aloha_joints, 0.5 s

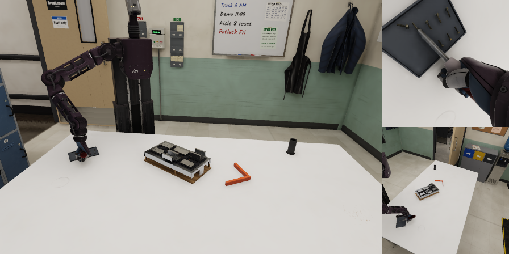R joints 10 70 -61 96 38 -38 -53, 312 -412 13, 28 -64 -71, 4 75 -66, 0, tips 31 55 85, 16 29 61, 4 27 61, -7 23 58, -17 23 58. Torso joints 772. Base. Camera 1461 -366 671, -81 43 -41, 46 89 2
[0.175, 1.224, -1.062, 1.674, 0.664, -0.660, -0.921, 0.00, 0.031, 0.055, 0.085, 0.016, 0.029, 0.061, 0.004, 0.027, 0.061, -0.007, 0.023, 0.058, -0.017, 0.023, 0.058, 0.772, 0.000, 0.000, 0.000]

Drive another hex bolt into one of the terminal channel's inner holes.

[0.142, 1.242, -1.051, 1.697, 0.623, -0.645, -0.862, 0.00, 0.029, 0.058, 0.083, 0.017, 0.039, 0.045, 0.004, 0.036, 0.047, -0.009, 0.036, 0.046, -0.019, 0.034, 0.037, 0.772, 0.000, 0.000, 0.000]
